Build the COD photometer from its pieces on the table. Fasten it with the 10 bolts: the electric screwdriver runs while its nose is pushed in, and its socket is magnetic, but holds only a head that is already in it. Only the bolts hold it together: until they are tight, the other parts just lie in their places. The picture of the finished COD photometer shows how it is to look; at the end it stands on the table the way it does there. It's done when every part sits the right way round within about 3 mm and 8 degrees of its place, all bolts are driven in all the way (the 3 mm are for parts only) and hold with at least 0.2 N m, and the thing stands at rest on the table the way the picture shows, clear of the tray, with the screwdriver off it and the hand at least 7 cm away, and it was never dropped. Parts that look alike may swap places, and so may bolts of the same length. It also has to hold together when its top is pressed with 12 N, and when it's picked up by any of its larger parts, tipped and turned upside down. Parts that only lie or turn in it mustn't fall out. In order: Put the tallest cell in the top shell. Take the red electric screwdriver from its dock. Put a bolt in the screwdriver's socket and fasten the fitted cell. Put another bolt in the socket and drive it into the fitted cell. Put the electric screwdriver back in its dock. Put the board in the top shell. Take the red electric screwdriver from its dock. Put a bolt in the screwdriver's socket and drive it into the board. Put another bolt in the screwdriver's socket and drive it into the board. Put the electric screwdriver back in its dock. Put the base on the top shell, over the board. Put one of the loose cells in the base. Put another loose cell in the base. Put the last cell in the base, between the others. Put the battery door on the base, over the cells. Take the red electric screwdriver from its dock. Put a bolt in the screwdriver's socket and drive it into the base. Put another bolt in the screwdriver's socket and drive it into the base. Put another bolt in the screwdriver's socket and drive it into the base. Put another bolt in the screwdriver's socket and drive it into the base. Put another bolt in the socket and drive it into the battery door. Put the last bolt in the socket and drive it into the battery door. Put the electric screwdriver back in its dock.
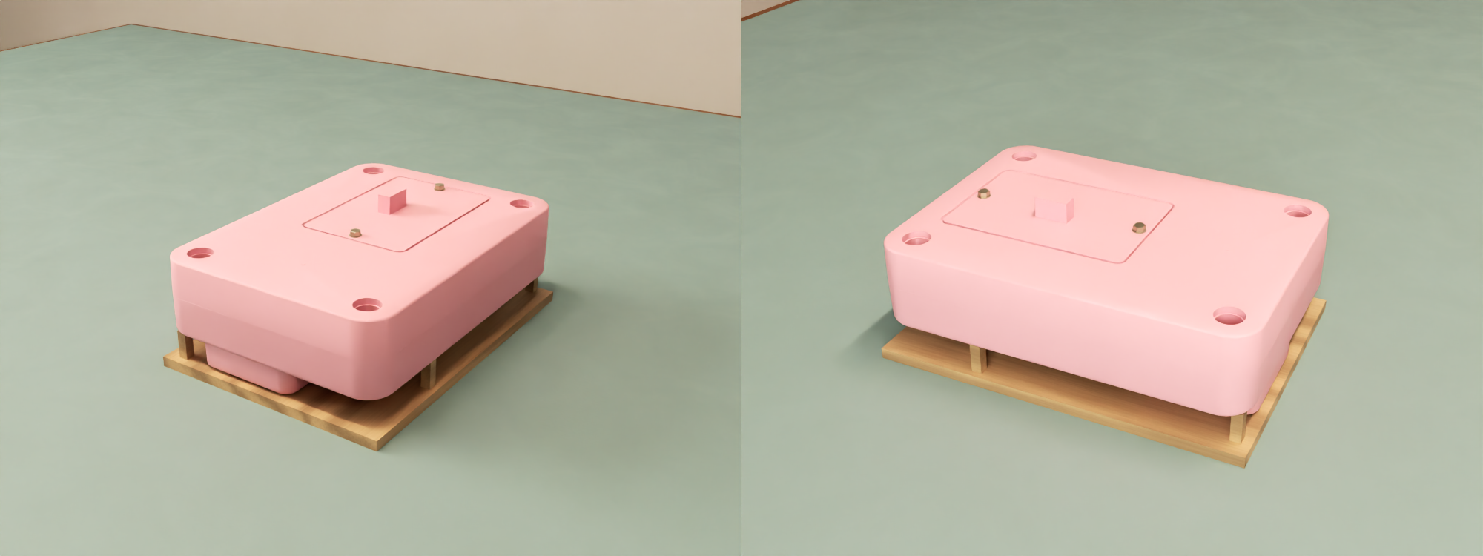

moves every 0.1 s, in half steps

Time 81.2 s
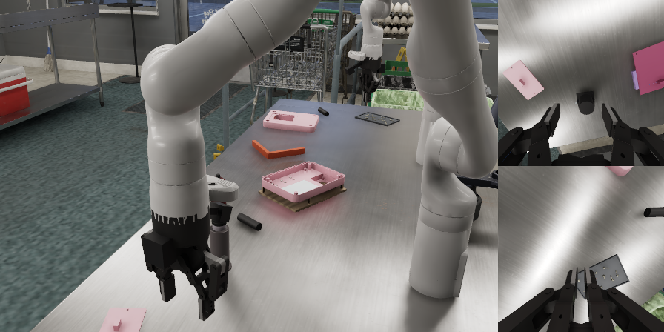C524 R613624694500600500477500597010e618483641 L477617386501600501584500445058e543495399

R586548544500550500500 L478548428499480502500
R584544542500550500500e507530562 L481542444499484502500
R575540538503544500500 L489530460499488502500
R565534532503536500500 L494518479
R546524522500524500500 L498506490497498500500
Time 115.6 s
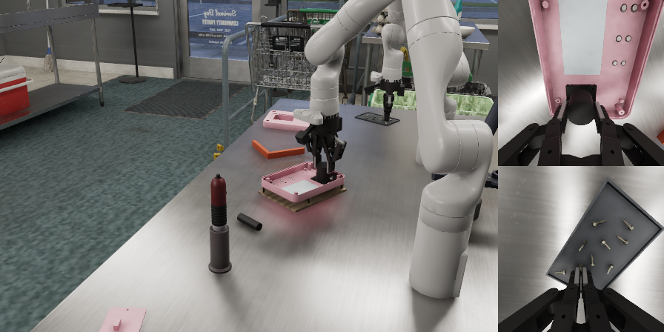C524 R635645703500600501519500598002e622497665 L551633554507600505436501577039e583496511

L498502499497500503500
L502502501495500506500
L502504501495500506500
L503506503495500506500
L502506501496500505500
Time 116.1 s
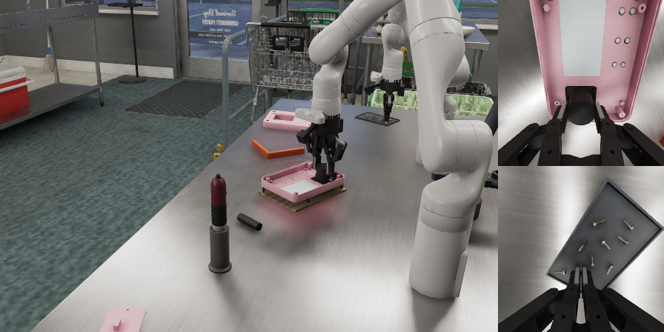C524 R635645703500600501519500598002e622497665 L551634554503600501436501576039e587497513

L503504503497500503500
hold
hold
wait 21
L500500500500500500514
hold
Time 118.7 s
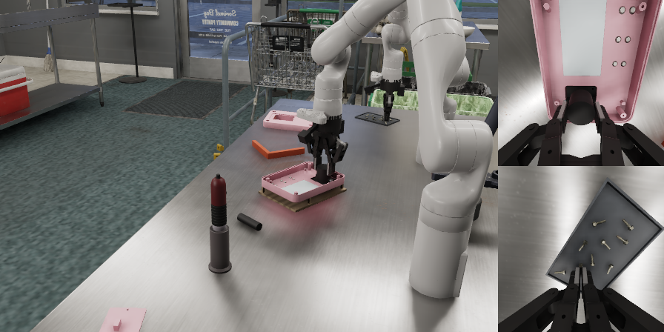C524 R635645703500600501519500598002e622497665 L552634554501600500436501576039e588498514

hold
hold
L500496500
L500480500
L499468502
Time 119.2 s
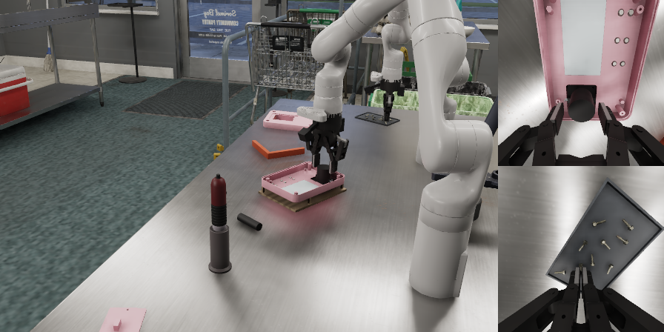C524 R635645703500600501519500598002e622497665 L552632554502600500435501576053e588497513

L499468502
L500480500
L502488501
hold
hold
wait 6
